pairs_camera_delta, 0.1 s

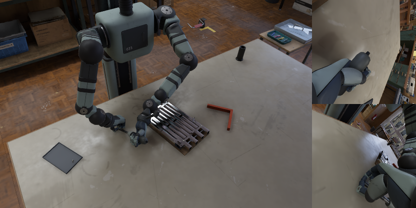R -182 125 1197, 4 73 68, 68 -52 52, 0, tips 15 33 91, 16 43 91, 5 37 53, -8 36 47. L -111 170 1060, -63 39 -67, -19 -91 -36, 0, tips 31 -55 85, 16 -28 62, 4 -27 61, -7 -24 56. Base. Camera 939, 1 -70 -71

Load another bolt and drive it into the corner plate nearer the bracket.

R: position x=+1 y=+1 z=+0 rotation rx=+0.0 ry=-0.1 rz=+0.0 thumb thumb_x=+1 thumb_y=-2 thumb_z=+0 index index_x=+0 index_y=+2 index_z=+0 middle middle_x=+0 middle_y=+0 middle_z=+0 ring ring_x=+0 ring_y=+0 ring_z=+0 | L: position x=+13 y=+4 z=-12 rotation rx=-0.1 ry=-0.3 rz=-0.4 thumb thumb_x=-2 thumb_y=-6 thumb_z=-3 index index_x=+1 index_y=-9 index_z=-17 middle middle_x=+0 middle_y=-10 middle_z=-15 ring ring_x=-2 ring_y=-11 ring_z=-12 | base forward=+0 left=+0 turn_left=+0.0
